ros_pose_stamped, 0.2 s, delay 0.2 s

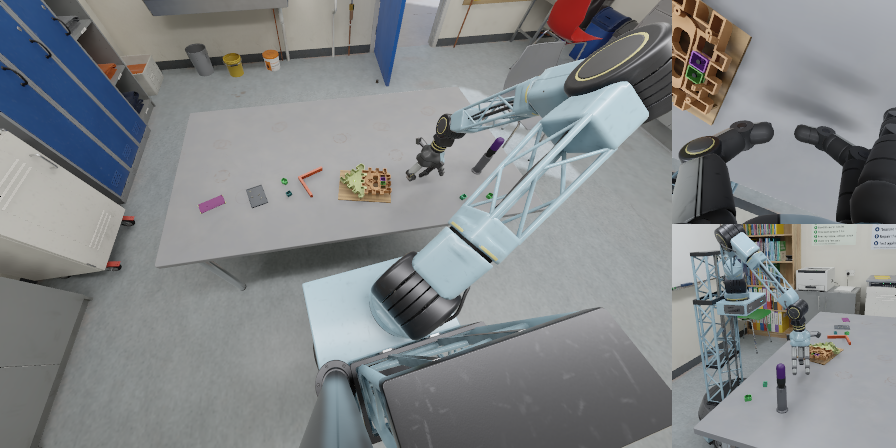R 579 -361 59, 4 15 -99, 19 -97 -14, 25, tips 0 -25 158, 30 125 157, 0 23 160, -30 125 157. Base. Camera 3 186 877, 47 -13 -88, -26 -96 0
pose: {position: {x: 0.5791, y: -0.3609, z: 0.0589}, orientation: {x: -0.992, y: -0.095, z: -0.025, w: 0.073}}
gripper: {position: 0.0245}
thumb: {thumb_x: 0.0000, thumb_y: -0.0248, thumb_z: 0.1579}
index: {index_x: 0.0303, index_y: 0.1250, index_z: 0.1566}
middle: {middle_x: 0.0000, middle_y: 0.0231, middle_z: 0.1598}
ring: {ring_x: -0.0303, ring_y: 0.1246, ring_z: 0.1568}
base: {forward: 0.0000, left: 0.0000, turn_left: 0.000}

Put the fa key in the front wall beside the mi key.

pose: {position: {x: 0.5422, y: -0.4297, z: 0.0546}, orientation: {x: -0.986, y: 0.157, z: -0.006, w: 0.051}}
gripper: {position: 0.0250}
thumb: {thumb_x: 0.0000, thumb_y: -0.0248, thumb_z: 0.1581}
index: {index_x: 0.0303, index_y: 0.1243, index_z: 0.1570}
middle: {middle_x: 0.0000, middle_y: 0.0232, middle_z: 0.1597}
ring: {ring_x: -0.0303, ring_y: 0.1241, ring_z: 0.1574}
